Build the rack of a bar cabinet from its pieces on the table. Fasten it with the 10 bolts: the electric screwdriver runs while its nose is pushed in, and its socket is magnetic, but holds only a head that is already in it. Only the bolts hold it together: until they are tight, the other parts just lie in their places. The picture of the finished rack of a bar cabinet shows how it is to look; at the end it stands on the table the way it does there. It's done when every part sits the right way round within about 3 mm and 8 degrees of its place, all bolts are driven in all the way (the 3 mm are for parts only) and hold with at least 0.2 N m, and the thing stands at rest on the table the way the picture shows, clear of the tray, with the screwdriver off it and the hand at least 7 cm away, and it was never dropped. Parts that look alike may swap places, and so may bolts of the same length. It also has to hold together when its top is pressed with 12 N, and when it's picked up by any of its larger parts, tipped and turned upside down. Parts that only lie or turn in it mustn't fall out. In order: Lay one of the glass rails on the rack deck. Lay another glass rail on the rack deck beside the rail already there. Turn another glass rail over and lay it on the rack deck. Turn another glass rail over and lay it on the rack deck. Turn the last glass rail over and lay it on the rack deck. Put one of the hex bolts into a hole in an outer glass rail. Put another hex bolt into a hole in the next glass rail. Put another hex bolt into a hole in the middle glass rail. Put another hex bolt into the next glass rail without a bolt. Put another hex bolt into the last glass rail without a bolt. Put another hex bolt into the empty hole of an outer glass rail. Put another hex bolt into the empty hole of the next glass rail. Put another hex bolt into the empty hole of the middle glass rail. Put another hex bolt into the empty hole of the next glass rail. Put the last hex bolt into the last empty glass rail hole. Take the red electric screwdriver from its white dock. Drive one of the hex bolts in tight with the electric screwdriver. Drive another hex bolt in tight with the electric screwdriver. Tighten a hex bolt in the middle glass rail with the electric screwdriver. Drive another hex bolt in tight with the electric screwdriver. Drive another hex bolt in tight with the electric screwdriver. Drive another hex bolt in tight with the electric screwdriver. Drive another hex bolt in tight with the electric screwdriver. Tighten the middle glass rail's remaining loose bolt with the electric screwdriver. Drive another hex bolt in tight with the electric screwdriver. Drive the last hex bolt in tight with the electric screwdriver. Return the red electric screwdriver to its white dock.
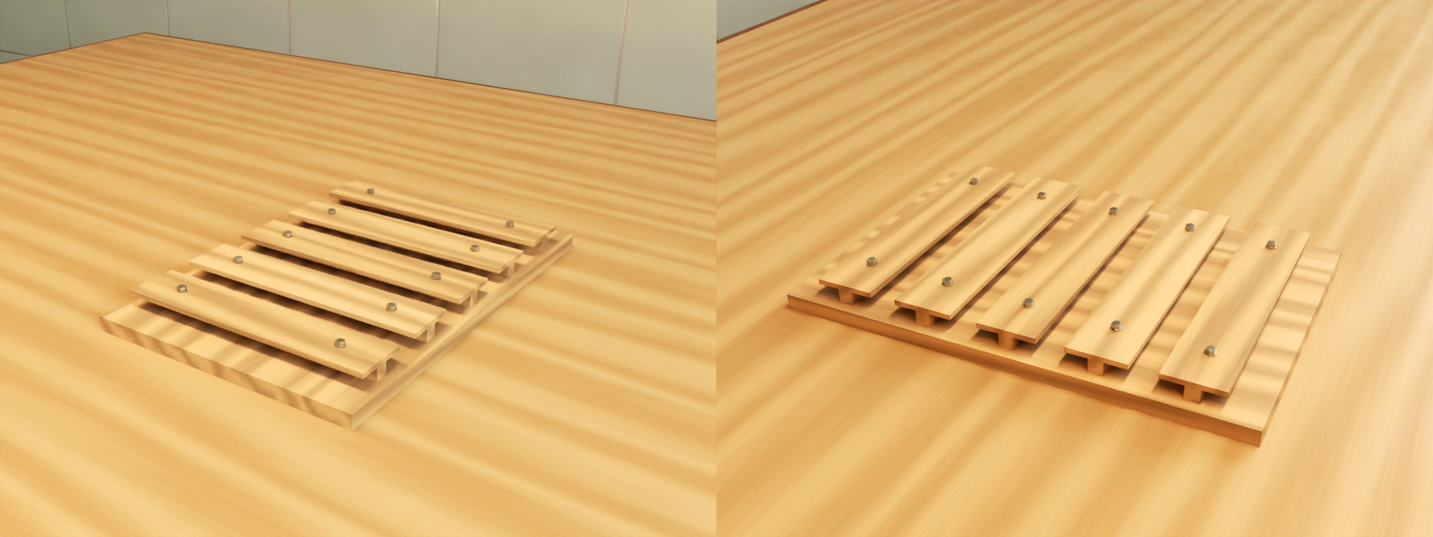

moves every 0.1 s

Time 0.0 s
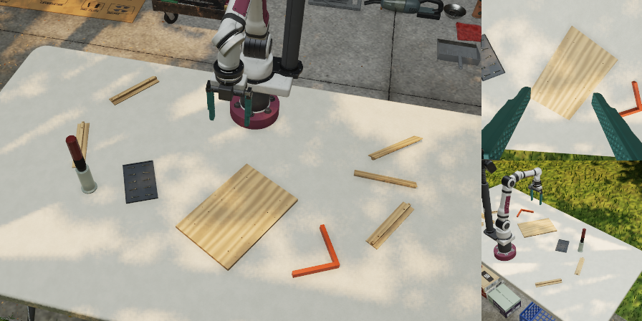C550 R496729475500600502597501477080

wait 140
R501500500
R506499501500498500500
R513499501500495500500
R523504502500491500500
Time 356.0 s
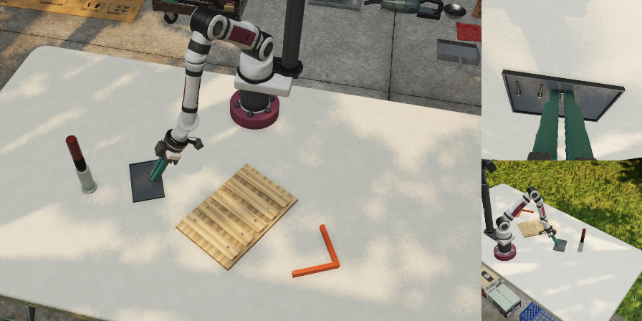C550 R437805487453587487529501404007

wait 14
R500499500
R500494500
R501489499501502501500
R508486495503506503500
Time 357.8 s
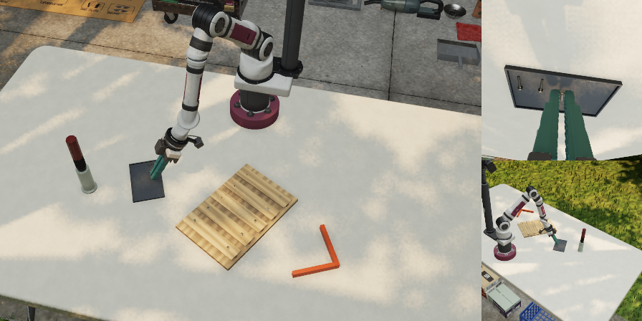C550 R437802486452587488527502404006

R515485492505511504500
R521487491508515504500
R524489491509516502500
R525493491510516500500
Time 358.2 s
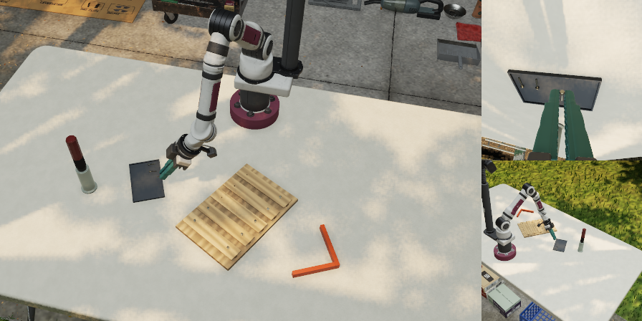C550 R446797482448585508506513401006

R523495492511515497500
R521496492511515495500
R520495491510515493500
R520495491509514490500
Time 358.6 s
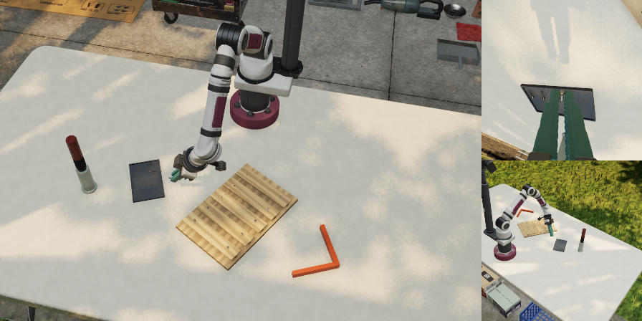C550 R455795478459586532487529405006

R519495491508513488500
R517496491506513487500
R516497492505512487500
R516497493504511486500
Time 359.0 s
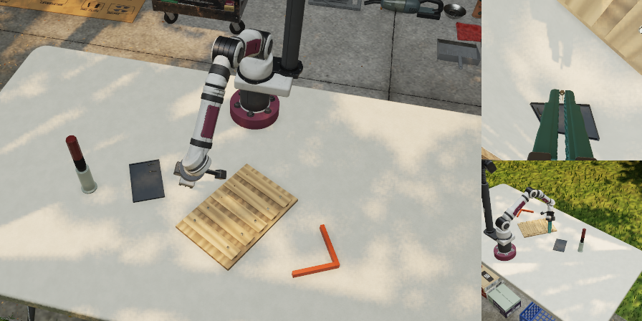C550 R463793474482588545477541412006

R515497493503511485500
R514498494501511484500
R514499494499510483500
R514499495497509483500
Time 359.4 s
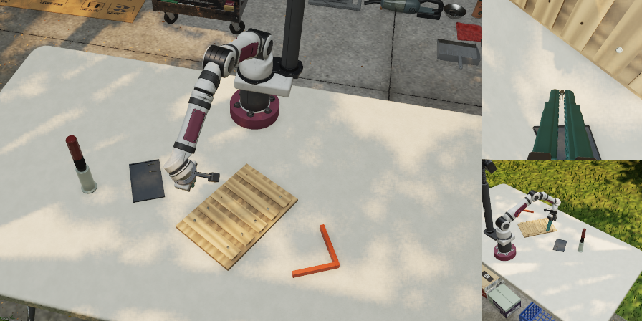C550 R469792471510588546475547415006

R513498495496509483500
R513498495495508484500
R513498495494508484500
R512499496493508484500
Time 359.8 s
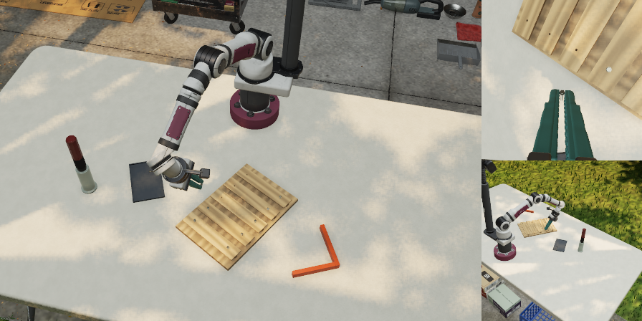C550 R474791469536586536476546415006

R512499497491508484500
R512499497490507485500
R511498497489507486500
R511499497489507486500
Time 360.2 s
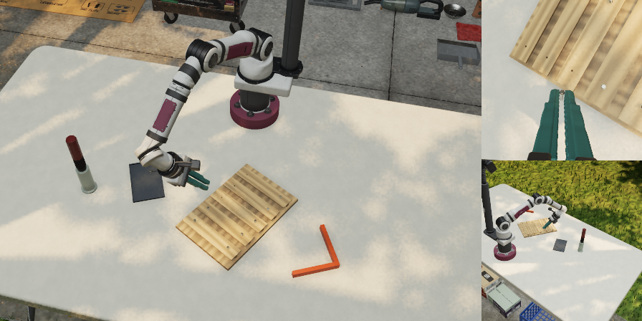C550 R479790468556580519476538411006

R511499497488507487500
R511501497487507488500
R511502497486507488500
R511502498486506489500
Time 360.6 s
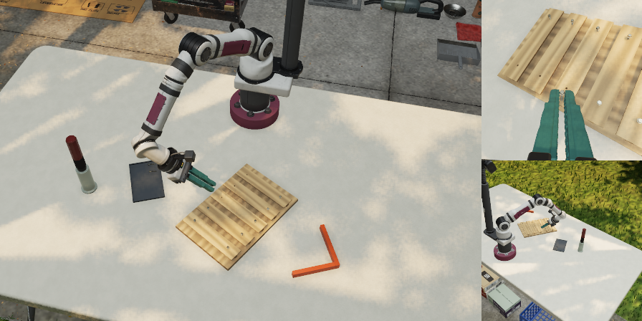C550 R483791467571571498473525407006

R511502499485506490500
R511503499485507491500
R510505498486507493500
R507507498490505495500
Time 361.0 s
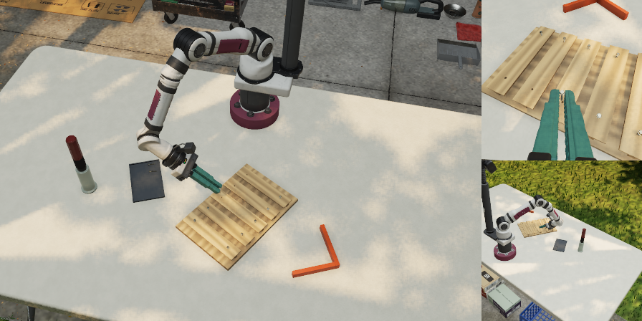C550 R488793466577560477466509406006

R504508499494503497500
R502508500497502499500
R501507500
R501504500500500500500
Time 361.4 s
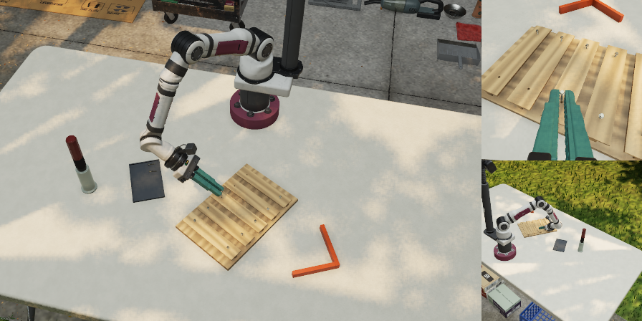C550 R488796466578557473464506407006

hold
hold
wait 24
R500502500
R500503500
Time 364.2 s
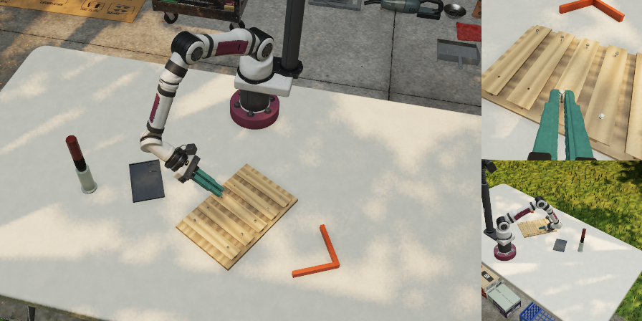C550 R488796466578557474464506407006

R500503500
R500503501
R500503500
R500502500
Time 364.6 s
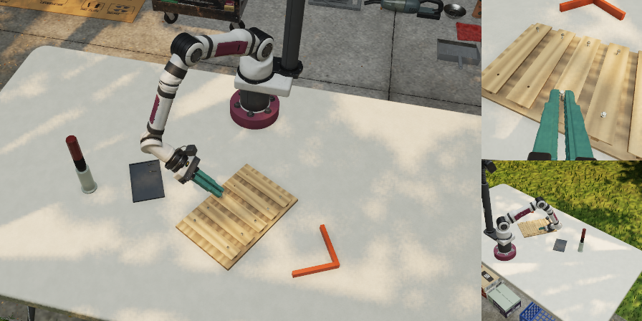C550 R488797467578557473464506407006

R500502500
R500503500
R500503500
R500503500
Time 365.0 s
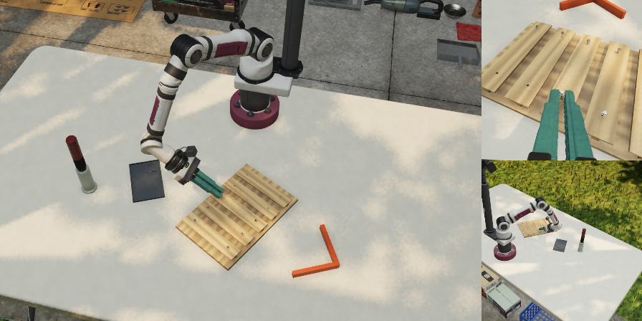C550 R488798467578557474464506407006

hold
R500500499500500500514
R500500499500500500508
R500500500
